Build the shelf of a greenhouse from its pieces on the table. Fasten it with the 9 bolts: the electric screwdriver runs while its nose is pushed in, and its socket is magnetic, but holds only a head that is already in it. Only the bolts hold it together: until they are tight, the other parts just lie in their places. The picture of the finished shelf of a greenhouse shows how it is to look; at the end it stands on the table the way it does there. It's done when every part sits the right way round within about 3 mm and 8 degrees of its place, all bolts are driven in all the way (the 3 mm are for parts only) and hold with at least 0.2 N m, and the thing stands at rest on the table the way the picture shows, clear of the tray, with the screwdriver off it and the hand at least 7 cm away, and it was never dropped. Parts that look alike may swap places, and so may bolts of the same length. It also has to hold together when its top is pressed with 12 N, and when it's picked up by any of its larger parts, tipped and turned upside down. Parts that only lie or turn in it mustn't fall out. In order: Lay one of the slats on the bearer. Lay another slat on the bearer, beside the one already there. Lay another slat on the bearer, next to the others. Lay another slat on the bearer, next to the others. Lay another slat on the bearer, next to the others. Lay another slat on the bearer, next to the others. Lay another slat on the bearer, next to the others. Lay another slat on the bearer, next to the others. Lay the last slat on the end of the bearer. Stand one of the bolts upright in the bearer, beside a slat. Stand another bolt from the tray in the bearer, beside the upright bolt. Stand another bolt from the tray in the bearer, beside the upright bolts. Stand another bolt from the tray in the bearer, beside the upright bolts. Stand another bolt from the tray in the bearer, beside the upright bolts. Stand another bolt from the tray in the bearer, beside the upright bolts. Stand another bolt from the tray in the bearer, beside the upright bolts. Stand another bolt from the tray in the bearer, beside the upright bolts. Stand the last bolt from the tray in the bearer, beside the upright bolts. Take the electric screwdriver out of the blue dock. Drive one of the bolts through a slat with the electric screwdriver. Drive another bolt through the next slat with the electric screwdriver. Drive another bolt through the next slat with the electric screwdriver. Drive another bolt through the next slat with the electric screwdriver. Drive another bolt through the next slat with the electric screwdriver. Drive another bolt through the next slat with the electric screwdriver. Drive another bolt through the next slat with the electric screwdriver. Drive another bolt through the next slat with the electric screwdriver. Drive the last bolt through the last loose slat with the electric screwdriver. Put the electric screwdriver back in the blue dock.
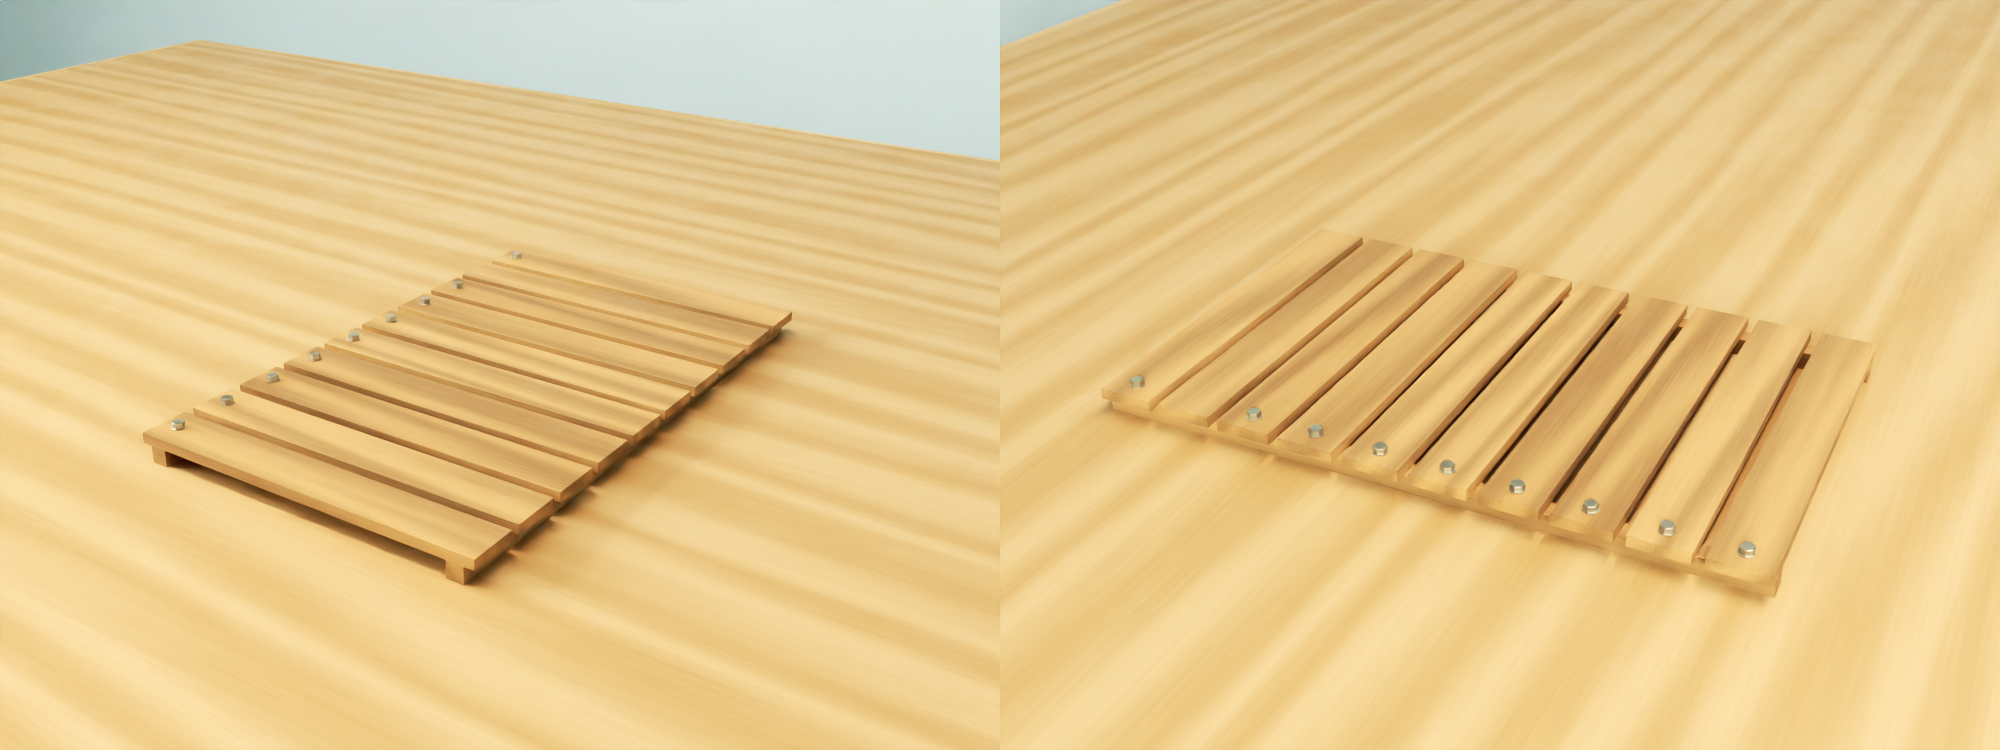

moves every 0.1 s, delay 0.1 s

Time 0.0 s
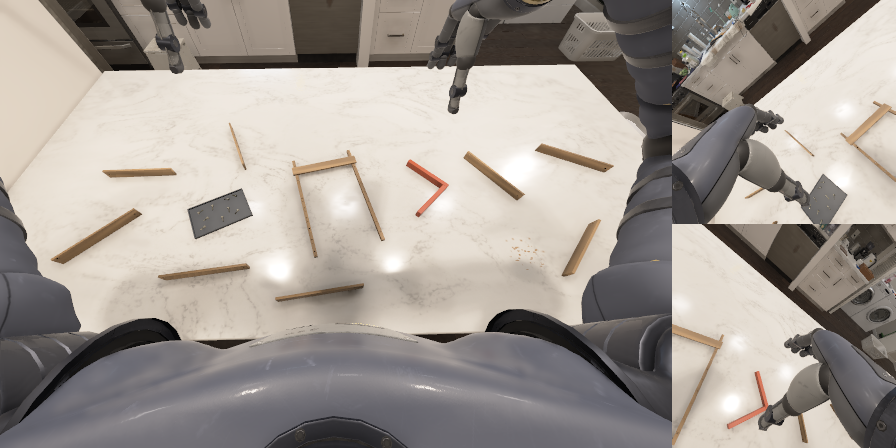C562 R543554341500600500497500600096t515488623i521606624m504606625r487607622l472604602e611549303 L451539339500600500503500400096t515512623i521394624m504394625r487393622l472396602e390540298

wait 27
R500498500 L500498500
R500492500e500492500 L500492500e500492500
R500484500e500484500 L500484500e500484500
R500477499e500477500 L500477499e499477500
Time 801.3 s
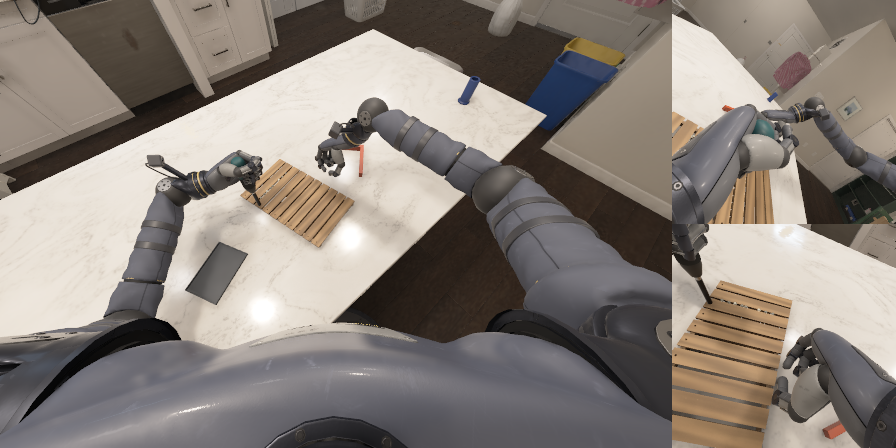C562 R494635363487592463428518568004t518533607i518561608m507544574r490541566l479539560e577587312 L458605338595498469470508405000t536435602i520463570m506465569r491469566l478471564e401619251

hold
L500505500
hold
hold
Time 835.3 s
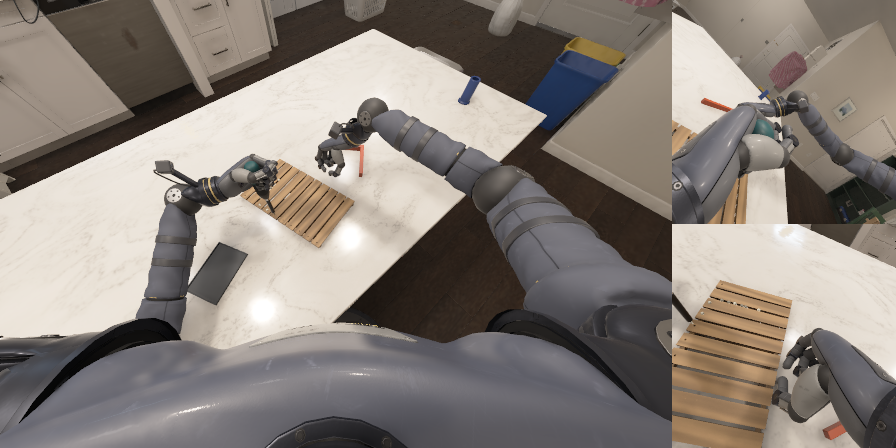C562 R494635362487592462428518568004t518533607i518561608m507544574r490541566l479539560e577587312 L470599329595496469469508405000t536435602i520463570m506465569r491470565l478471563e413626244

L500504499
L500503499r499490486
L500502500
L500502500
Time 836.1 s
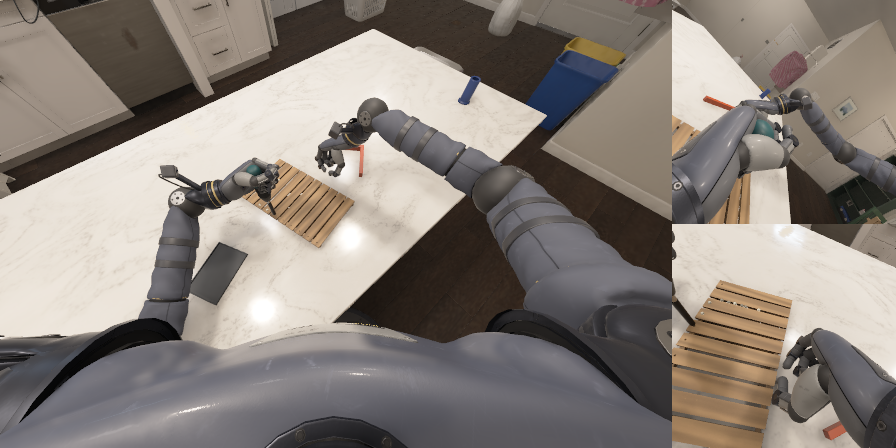C562 R494635362487592462428518568004t518533607i518561608m507544574r490541566l479539560e578587312 L470602329595496469469508405000t536435602i520463570m506465569r491470565l478471563e414626243

L501503499
L501502499
L502503499
hold
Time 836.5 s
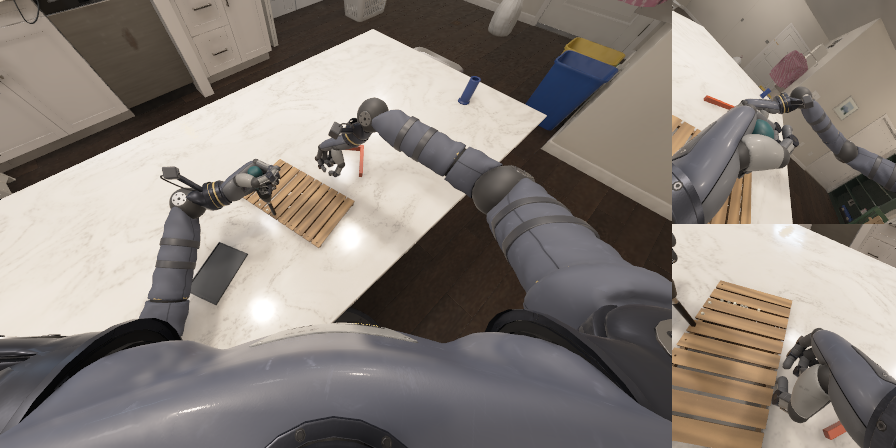C562 R494635362487592462428518568004t518533607i518561608m506544574r490541566l479539560e577587312 L470603329595497469469509405000t536435602i520463570m506465569r491470565l478471563e414626243

L501503500t497495496
L501503500
L501504500
Lt498495497r499489487
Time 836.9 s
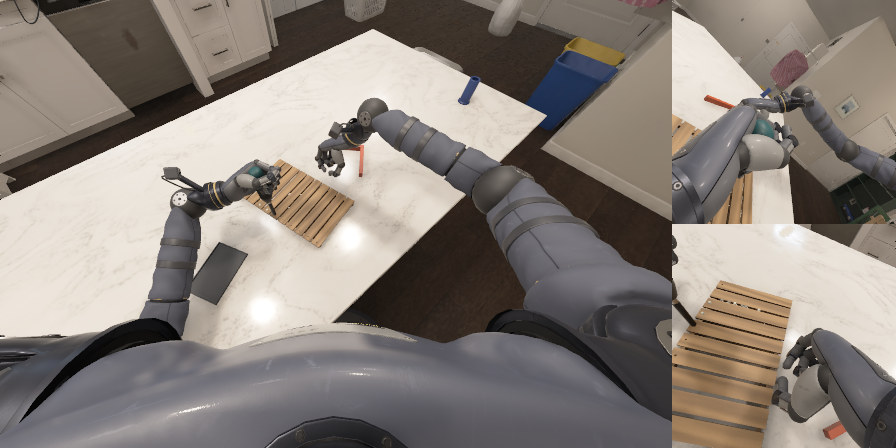C562 R494635362487592462428518568004t518533607i518561608m506544574r490541566l479539560e577587312 L471603329595498469469509405000t535434601i520463570m506465569r491470565l478471563e414626243

L500503500
L500504500
Lt498495498
Li502492485
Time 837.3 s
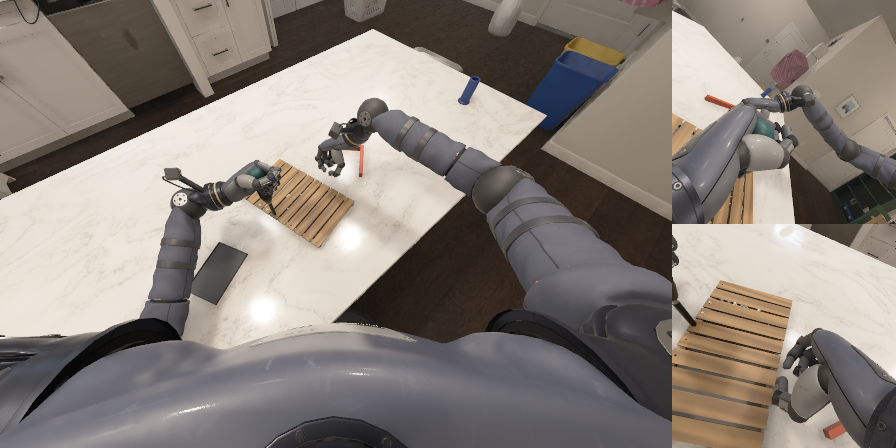C562 R494635362487592462428518568004t518533607i518561608m507544574r490541566l479539560e577587312 L471604329595498469469509405000t535434601i520463570m506465569r491469565l478471563e414626243

hold
L500504500
hold
hold
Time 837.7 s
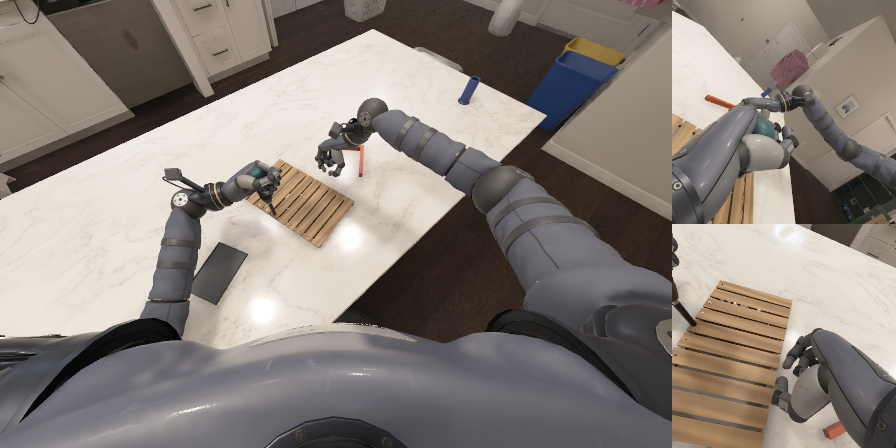C562 R494635362487592462428518568004t518533607i518561608m507544574r490541566l479539560e577587312 L471604329595498469469509405000t535435602i520463570m506465569r491469565l479471563e414627243

L500504501
Lt498495496r499489488
hold
hold
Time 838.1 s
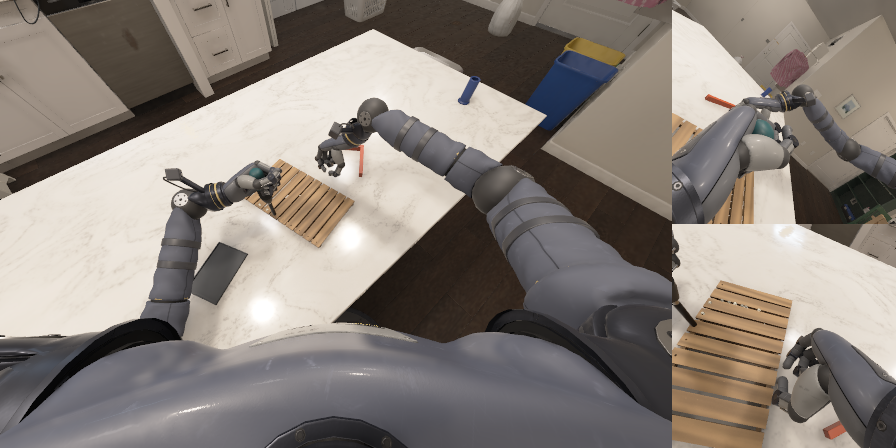C562 R494635362487592462428518568004t518533607i518561608m506544574r490541566l479539560e577587312 L471604329595498469469509405000t535435602i520463570m506465569r491469566l479471563e414627243

L500504500
Li501491485r499490486
hold
Lt499495498r499491486
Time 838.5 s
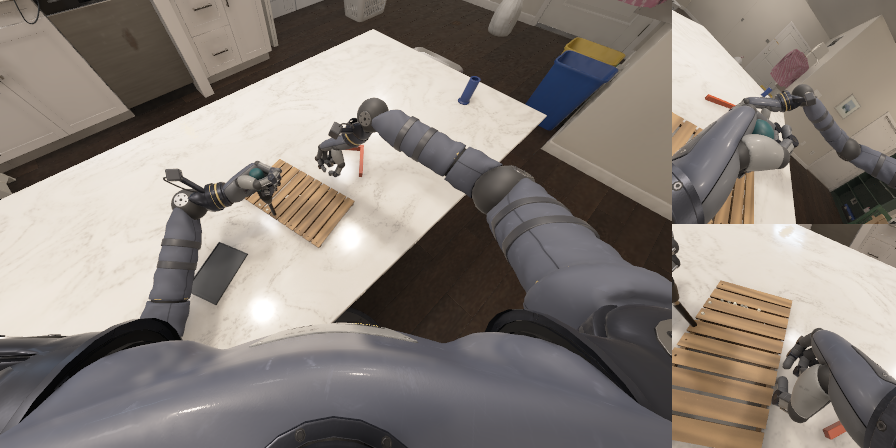C562 R494635362487592462428518568004t518533607i518561608m507544574r490541566l479539560e577587312 L471604329595498469469509405000t535435601i520463570m506465569r491468567l479471563e414627243

L500504500
hold
Lr499491485l500488484
L500504501
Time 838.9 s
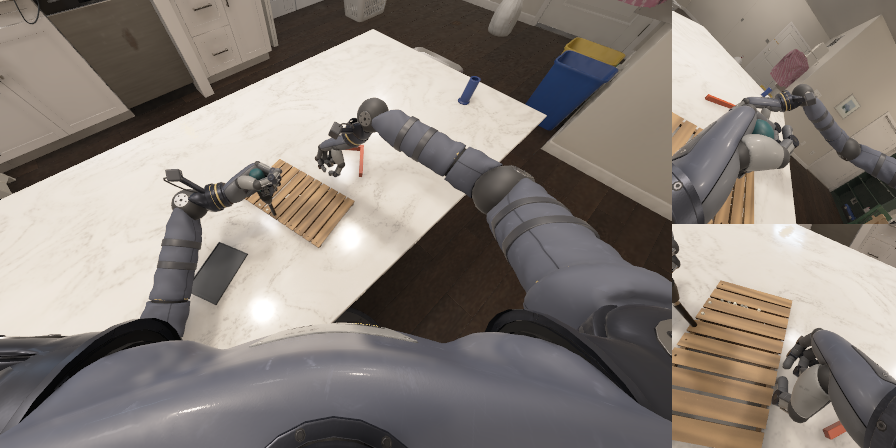C562 R494635362487592462428518568004t518533607i518561608m507544574r490541566l479539560e577587312 L471605329595498469469509405000t536435602i520463570m506465569r491468566l479471563e414627243

hold
hold
L500504500
hold
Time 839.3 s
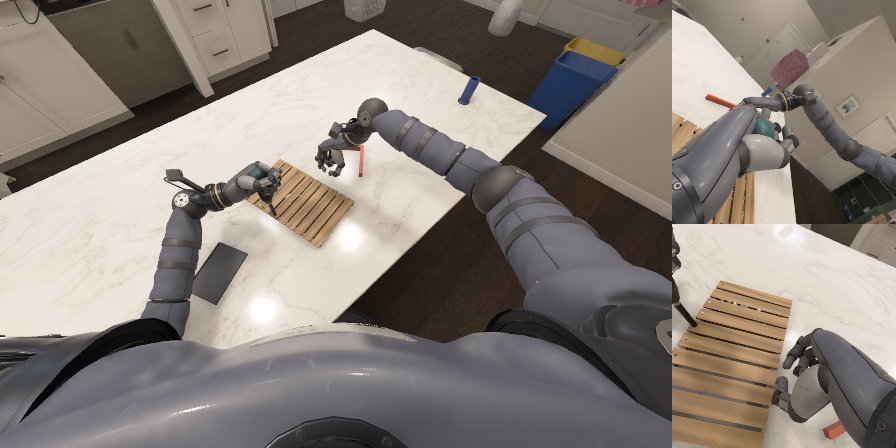C562 R494635362487592462428518568004t518533607i518561608m507544574r490541566l479539560e577587312 L471605329595498469469509405000t536435602i520463570m506465569r491469566l479470563e414627243

L500504500
Lt498494496l499489484
L500505501
Lr499491484
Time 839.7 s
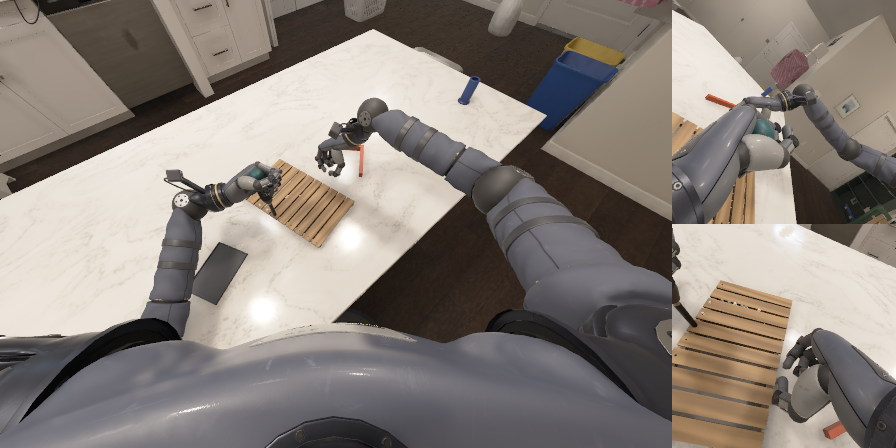C562 R494635362487592462428518568004t518533607i518561608m506544574r490541566l479539560e577587312 L471605329595498469469509405000t536435602i520463570m506465569r491469566l479471563e414627243

hold
hold
hold
hold
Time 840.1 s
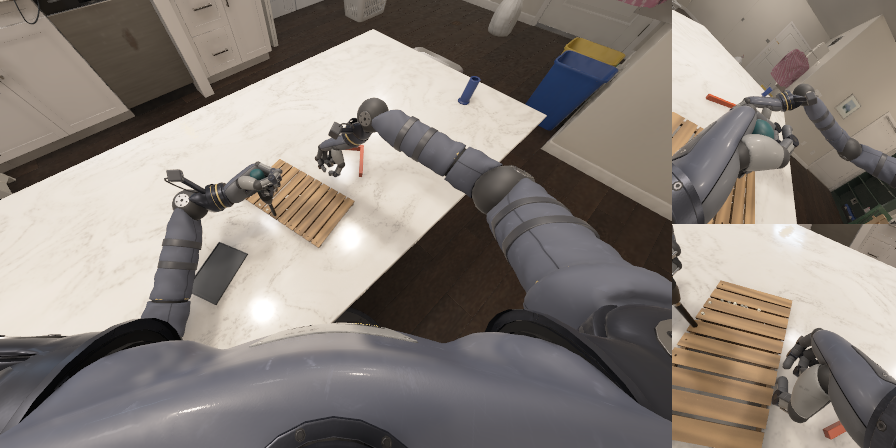C562 R494635362487592462428518568004t518533607i518561608m507544574r490541566l479539560e577587312 L471605329595498469469508405000t536435602i520463570m506465569r491469565l479470563e414627243

Lm499490487
L500504500
Lr498490486
hold
